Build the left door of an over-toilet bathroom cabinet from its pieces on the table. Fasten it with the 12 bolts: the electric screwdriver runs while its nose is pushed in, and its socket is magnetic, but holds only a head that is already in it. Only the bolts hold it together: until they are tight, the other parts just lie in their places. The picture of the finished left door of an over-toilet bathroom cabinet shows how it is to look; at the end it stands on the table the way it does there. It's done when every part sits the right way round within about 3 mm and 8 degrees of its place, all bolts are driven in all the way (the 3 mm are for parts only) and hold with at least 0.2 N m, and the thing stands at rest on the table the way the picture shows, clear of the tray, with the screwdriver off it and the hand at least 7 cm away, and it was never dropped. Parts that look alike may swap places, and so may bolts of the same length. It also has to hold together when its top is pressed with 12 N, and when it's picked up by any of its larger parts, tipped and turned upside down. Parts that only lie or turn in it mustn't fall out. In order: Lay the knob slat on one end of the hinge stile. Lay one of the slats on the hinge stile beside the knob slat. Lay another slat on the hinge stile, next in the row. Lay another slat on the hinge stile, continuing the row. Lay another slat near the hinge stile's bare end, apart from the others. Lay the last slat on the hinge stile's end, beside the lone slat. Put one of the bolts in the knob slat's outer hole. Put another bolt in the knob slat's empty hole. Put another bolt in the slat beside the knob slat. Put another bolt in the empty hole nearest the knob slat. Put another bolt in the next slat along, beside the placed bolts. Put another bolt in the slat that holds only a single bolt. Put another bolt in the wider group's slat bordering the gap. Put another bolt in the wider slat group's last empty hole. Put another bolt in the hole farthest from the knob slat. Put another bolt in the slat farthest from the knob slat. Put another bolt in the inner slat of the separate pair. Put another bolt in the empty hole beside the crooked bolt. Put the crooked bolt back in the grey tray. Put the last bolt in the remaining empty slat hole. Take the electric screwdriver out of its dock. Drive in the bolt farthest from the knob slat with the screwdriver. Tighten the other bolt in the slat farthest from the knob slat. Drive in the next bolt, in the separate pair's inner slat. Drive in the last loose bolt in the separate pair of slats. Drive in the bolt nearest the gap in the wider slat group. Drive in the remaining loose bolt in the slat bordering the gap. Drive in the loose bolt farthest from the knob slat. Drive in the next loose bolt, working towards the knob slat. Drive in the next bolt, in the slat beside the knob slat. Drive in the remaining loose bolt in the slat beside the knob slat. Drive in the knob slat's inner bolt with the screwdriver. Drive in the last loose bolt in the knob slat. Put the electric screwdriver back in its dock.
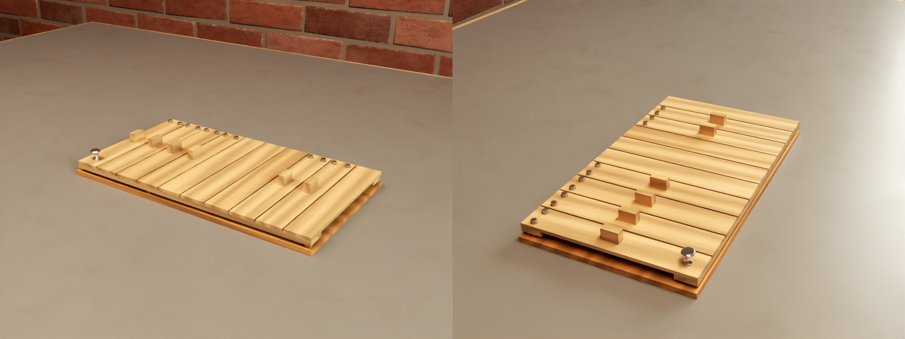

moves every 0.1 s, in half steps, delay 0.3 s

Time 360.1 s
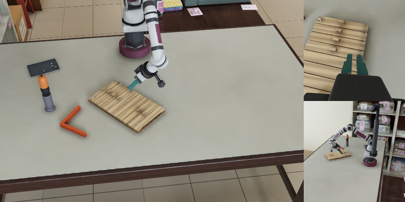C542 R470769567452583528556504583010

R408494497494514468500
R408496502490512469500
R406498508489512471500
R406502514487512472500
R407504521486512474500
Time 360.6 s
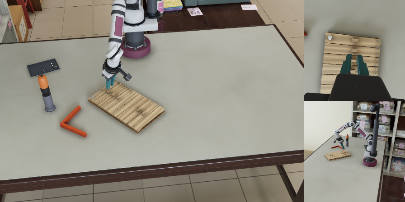C542 R446766564486594530565486574013

R408504527485512475500
R408504529483512477500
R408506532481512480500
R410508536479512481500
R412508539478512483500
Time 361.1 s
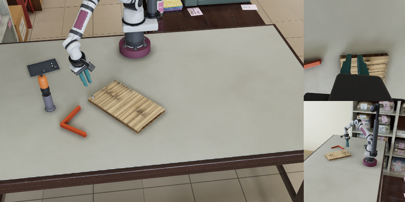C542 R422766569514597517569478569013

R417508543478512483500
R419510547478512485500
R420510552477512487500
R422510556475512488500
R422512559474512490500
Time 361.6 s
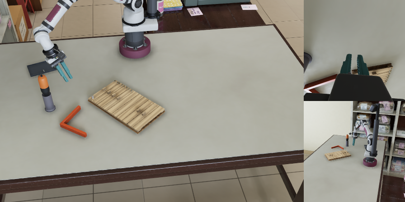C542 R398768580533594495572478565013

R425512561474512493500
R428514564474512493500
R431516567473512494500
R434516569474512495500
R438516571474512498500
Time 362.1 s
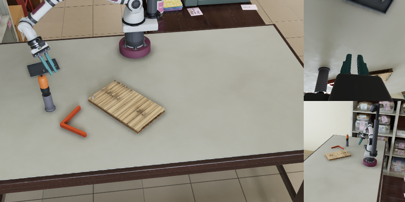C542 R377771595541586469578485561013

R444518570474512498500
R453518560479512499500
R465518544486510501500
R480514525492506500500
R492510512
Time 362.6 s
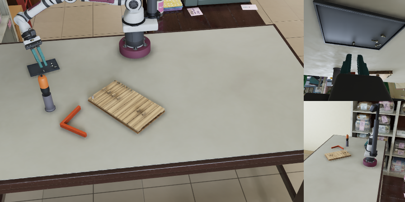C542 R361775614539573445584496555013

R496504504499500501500
hold
hold
hold
hold
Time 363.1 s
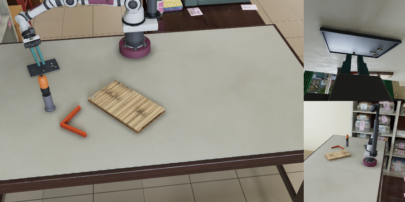C542 R357778619537570439585500552013

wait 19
R503502497
R505506494500502500500
R507510490500504500500
R509512484500506500500
R509512481501506501500
R508510486501506501500
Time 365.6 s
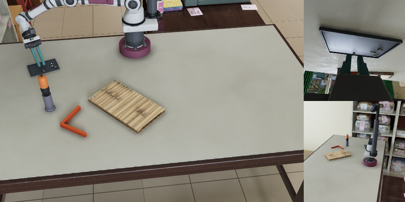C542 R358778618537570439586500551013

R505506491
R503506494
R500506497
R501506499
hold
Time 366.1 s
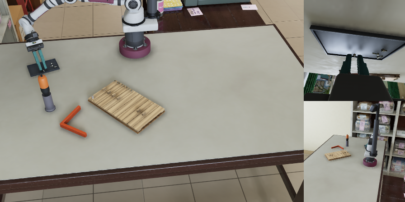C542 R360781615533570437588500547013

hold
R500504500500500500487
hold
hold
R501504499
hold
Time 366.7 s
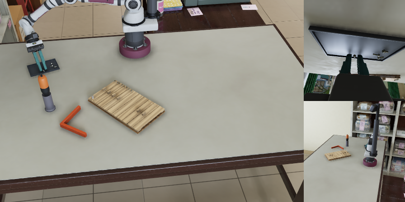C542 R360782614533570437588500547013

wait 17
R500502500
R501496499
R505486494501498499500
R516472482503496494500
R531462466507492490500
R551462444511486485500
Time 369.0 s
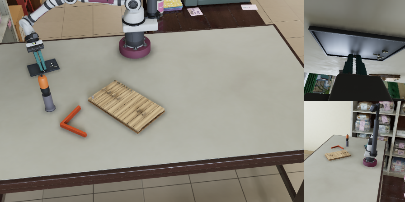C542 R360781614533570437588500547006

R568466429513480482500
R576474426518480481500
R579480429521480484500
R583482433522478485500
R589484435523478486500
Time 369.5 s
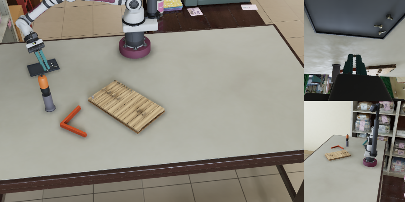C542 R370773603546571447583488555006

R591484440526478489500
R591486445528476493500
R593488452528476496500
R594490456531476499500
R595490459531476504500
